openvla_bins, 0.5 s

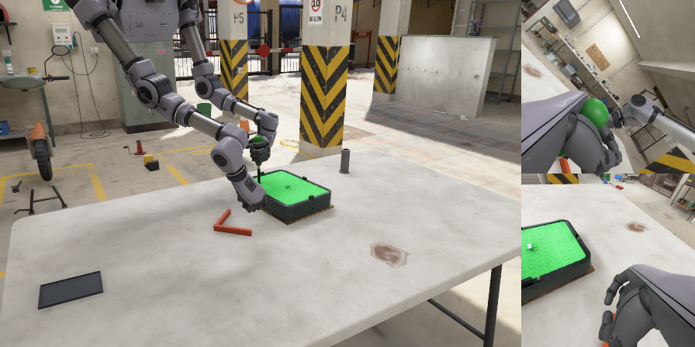R -37 103 1227, -20 65 73, 90 42 -13, 1, tips 16 35 108, 22 58 110, 5 44 74, -11 40 66, -27 38 59. L -53 -83 1299, -74 25 -63, -68 -25 69, 0, tips 15 -21 123, 19 -28 114, 5 -43 76, -11 -39 74, -26 -36 72. Base. Camera 641, -1 -93 -37

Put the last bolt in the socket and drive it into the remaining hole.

128 132 129 128 128 128 3 128 128 128 128 128 128 128 128 128 128 128 128 128 128 128 128 132 129 128 128 128 0 128 128 128 128 128 128 128 128 128 128 128 128 128 128 128 128 128 128
